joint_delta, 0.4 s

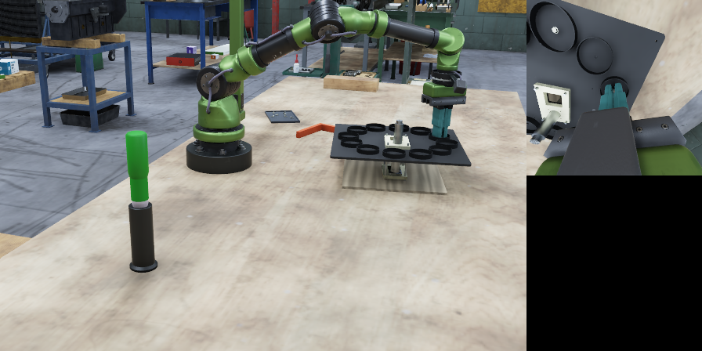R joints 8 56 46 60 -65 91 -119, 538 133 103, 0 0 -100, 83 56 0, 5. Camera 563 -1418 504, -28 90 -33, 95 30 1

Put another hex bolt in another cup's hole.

R504508516499483505505495
